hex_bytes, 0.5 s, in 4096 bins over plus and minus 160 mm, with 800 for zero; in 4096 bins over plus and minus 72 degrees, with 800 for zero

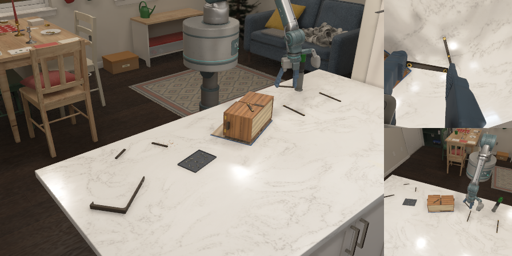R 512 767 1904, 9 100 3, 99 -9 4, 78. Base. Camera 1674, -1 47 88, 100 1 0

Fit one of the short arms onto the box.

67D3B86277C882669D2F3800800800
